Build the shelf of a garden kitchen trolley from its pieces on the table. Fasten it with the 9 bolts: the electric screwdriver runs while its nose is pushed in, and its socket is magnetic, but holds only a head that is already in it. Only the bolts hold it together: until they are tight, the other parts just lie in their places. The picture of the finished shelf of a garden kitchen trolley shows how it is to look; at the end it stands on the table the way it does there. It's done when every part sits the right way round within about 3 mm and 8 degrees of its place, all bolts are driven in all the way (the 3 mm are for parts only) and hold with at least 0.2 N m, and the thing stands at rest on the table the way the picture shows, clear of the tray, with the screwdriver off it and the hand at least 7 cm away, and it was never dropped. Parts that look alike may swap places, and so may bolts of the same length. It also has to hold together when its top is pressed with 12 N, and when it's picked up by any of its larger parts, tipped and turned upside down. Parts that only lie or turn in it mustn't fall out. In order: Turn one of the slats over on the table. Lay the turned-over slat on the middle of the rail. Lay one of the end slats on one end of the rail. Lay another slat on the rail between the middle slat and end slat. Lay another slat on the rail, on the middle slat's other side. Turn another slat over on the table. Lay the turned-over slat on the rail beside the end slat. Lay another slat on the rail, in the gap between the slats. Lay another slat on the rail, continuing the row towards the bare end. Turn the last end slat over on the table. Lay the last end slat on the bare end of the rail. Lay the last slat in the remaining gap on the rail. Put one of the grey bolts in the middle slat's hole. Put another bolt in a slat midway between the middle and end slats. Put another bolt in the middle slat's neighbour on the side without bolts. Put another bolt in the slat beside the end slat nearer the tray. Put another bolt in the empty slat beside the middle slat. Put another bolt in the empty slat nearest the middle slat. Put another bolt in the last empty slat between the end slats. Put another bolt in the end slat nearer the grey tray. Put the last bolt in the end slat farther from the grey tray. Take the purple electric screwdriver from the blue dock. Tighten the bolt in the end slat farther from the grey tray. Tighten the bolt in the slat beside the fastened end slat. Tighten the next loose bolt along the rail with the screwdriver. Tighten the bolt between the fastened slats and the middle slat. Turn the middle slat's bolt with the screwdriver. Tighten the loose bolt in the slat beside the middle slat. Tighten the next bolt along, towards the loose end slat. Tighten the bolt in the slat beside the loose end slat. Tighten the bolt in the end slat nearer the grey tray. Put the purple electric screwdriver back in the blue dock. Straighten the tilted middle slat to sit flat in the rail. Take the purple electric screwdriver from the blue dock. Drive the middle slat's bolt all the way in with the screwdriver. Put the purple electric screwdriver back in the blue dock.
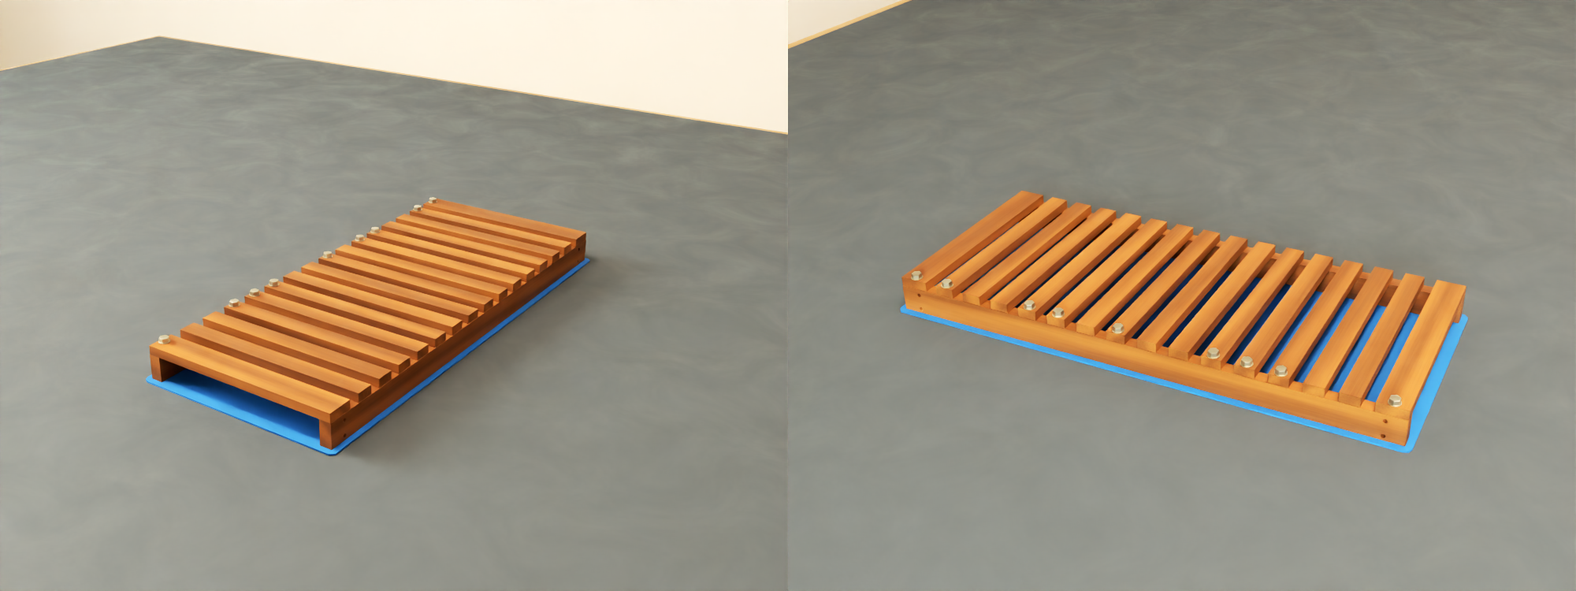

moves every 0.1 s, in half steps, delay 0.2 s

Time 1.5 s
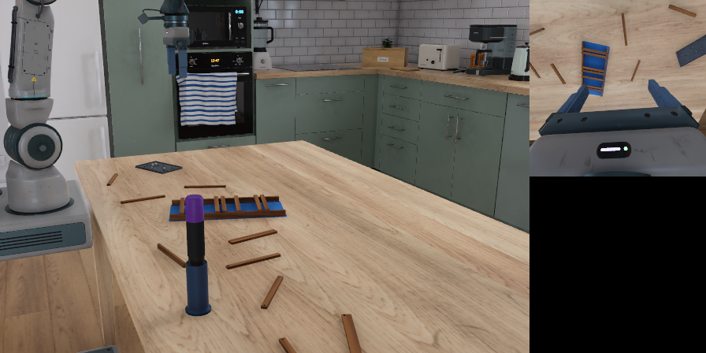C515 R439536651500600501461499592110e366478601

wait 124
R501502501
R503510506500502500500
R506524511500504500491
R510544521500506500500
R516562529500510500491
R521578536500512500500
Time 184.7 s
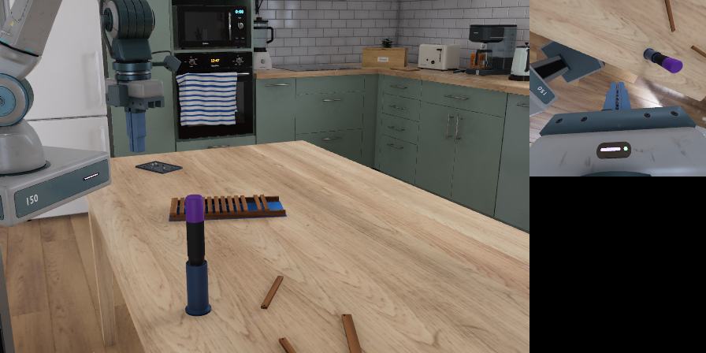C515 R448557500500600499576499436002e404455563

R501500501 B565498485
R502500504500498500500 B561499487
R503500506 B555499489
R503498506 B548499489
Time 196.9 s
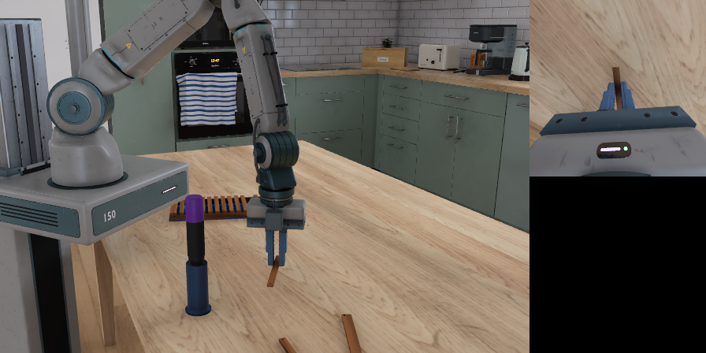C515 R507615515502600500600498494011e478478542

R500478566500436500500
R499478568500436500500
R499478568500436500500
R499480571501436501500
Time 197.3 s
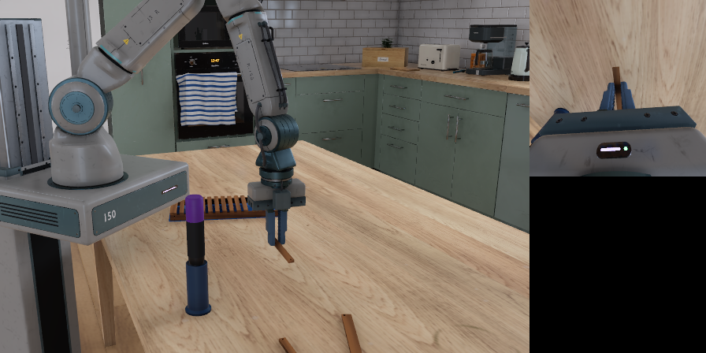C515 R507610529502600500592498539011e473473548

R500482569501438501500
R499484568500438500500
R496486568500436500500
R493490565500436500500
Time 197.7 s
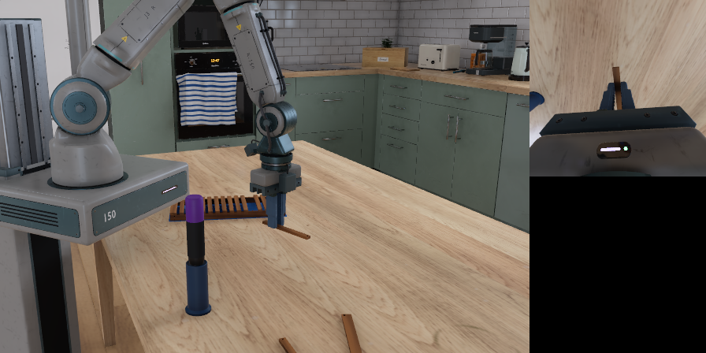C515 R507606544501600501564499577011e468469554

R492492564500436500500
R489494564500436500500
R485494565500436500500
R482494563501438501500
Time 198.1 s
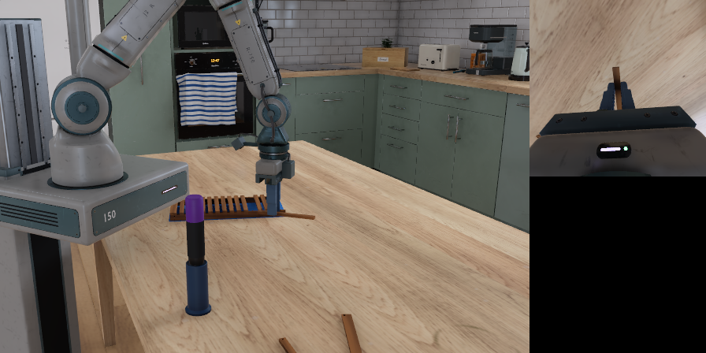C515 R505605559501600501522499598011e465468558

R480496561501438501500
R482500560500436500500
R482504560500436500500
R482506563500436500500
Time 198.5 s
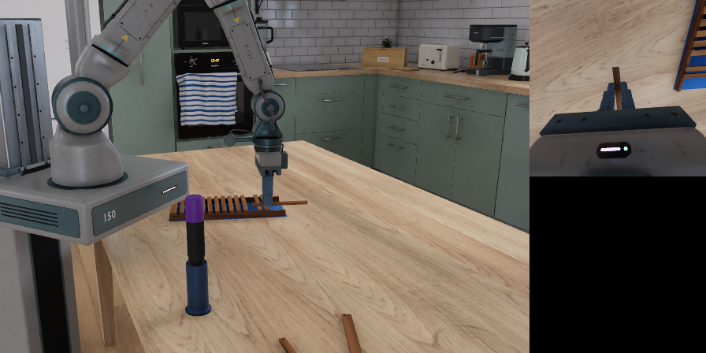C515 R501604572500600501475499597011e463467562

R482506566500438500500
R482508568501438499500e497508533
R482510568501436499500
R483514570500436500500
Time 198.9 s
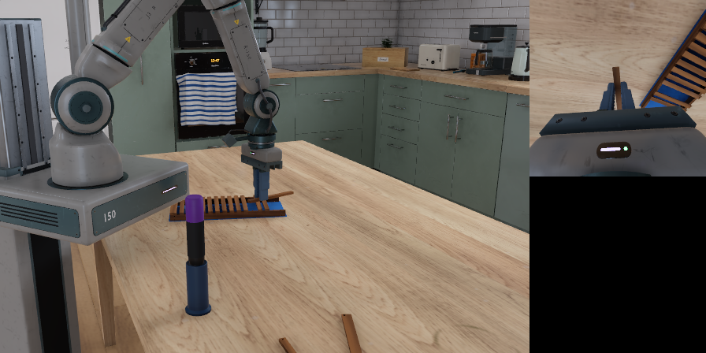C515 R497605586500600501434499575011e462468568

R483518573500436500500
R484518578500436500500
R484518581500438500500
R486518578500440500500
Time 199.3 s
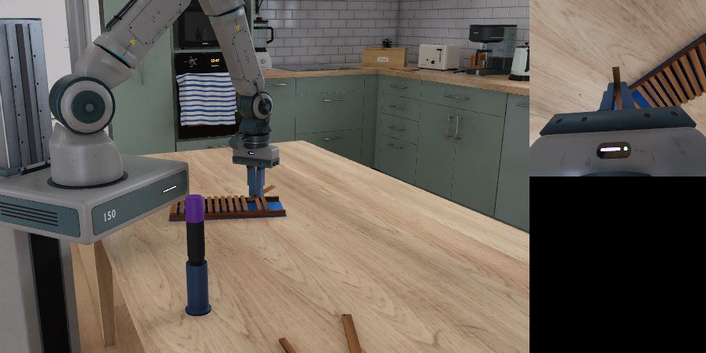C515 R493609601499600501407499536011e463472575

R489520572500444500500
R492522558500456500500
R493522543503468500500
R496518524503482500500
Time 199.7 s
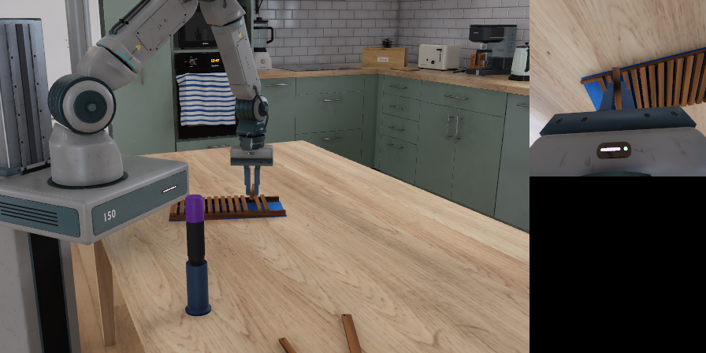C515 R490613616499600500400499497011e465478582

R499514510
R500506503500498500500
hold
hold
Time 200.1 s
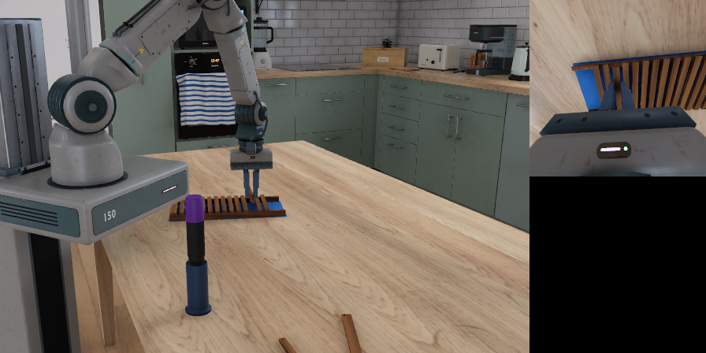C515 R490616619499600501401499488011e467481584

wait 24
R500502500
R501506499
R501512499
R501518499
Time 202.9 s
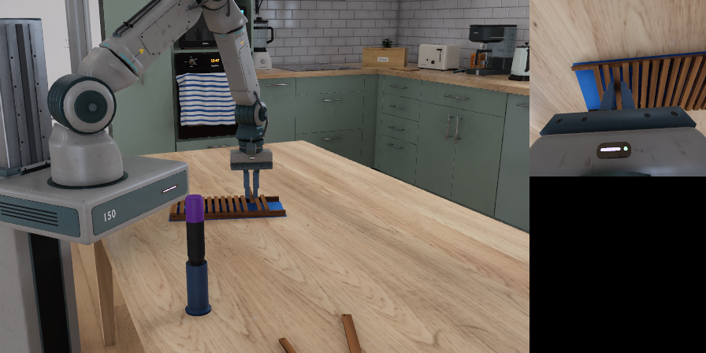C515 R490616619499600501401499488011e467481584

R500520500
R501516499
R501510499
R501506499
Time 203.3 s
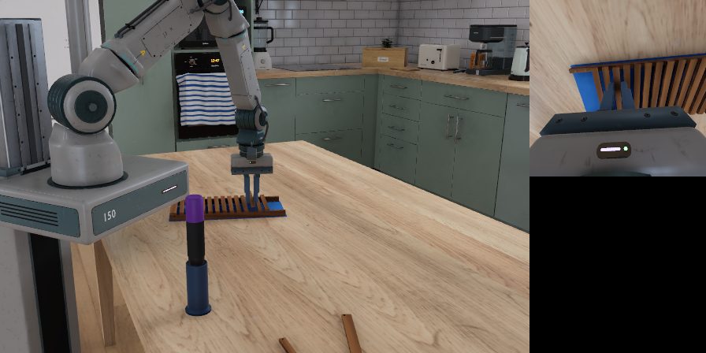C515 R490620619499600501401499488011e468484586

R500504500
hold
hold
hold
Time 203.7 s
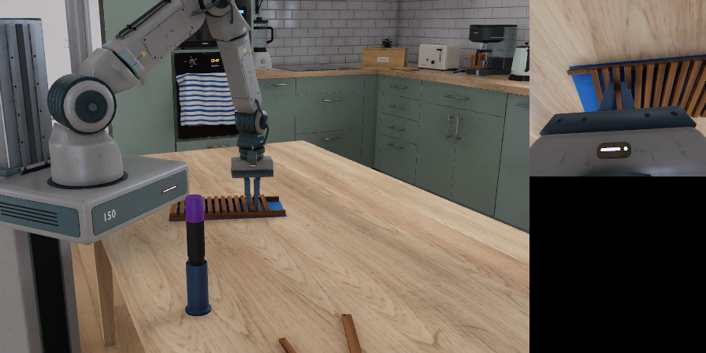C515 R490621619499600501401499488011e469485586

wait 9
R500500500500500500514
R500500500500500500504
hold
hold
hold
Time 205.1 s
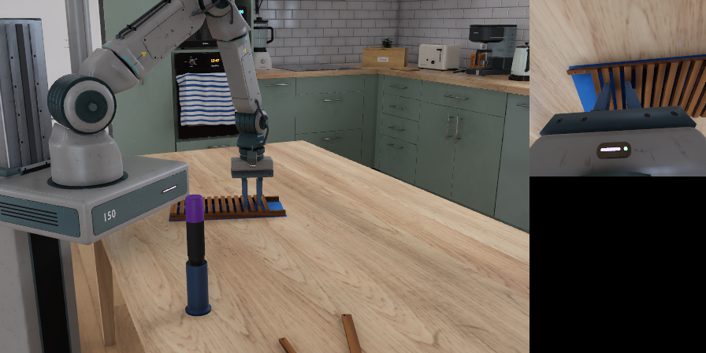C515 R490621619499600501401499488015e469485586

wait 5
R500498500
R500494500
R499492499
hold
hold
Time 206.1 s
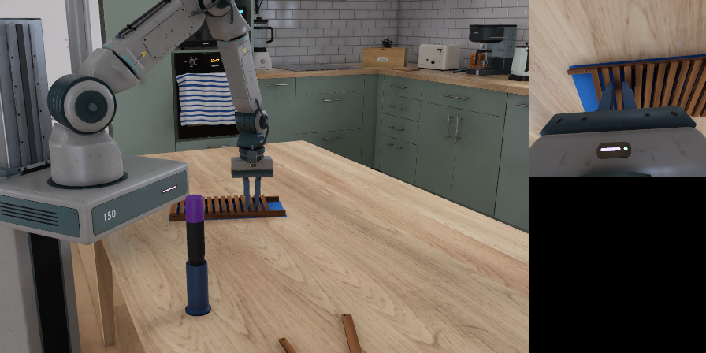C515 R490621619499600501401499488015e468484586

R500500500500500500491
hold
hold
R500504500
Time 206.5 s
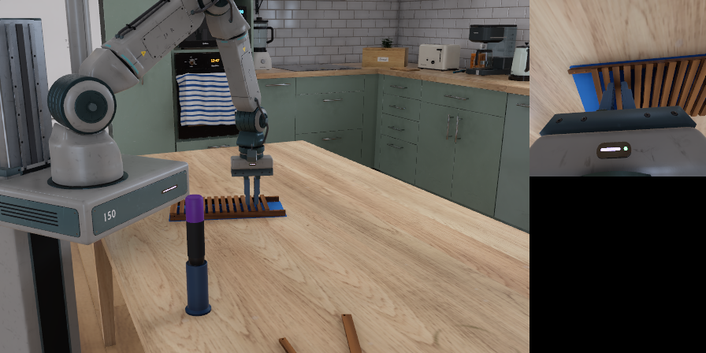C515 R490620619499600501401499488002e468484586

R501508499
R501508499
R500508500
R500508500
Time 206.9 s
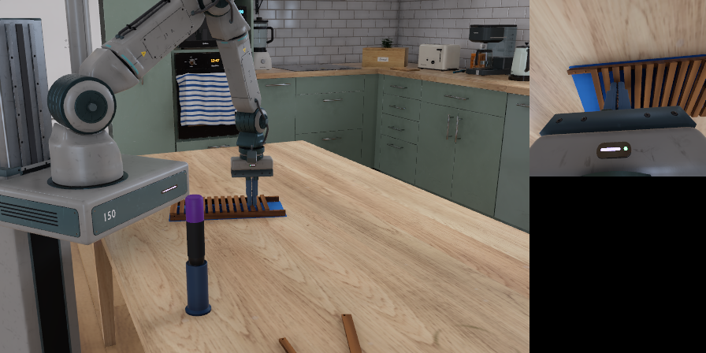C515 R490621619499600501401499488002e469485586

hold
R500508497
hold
hold
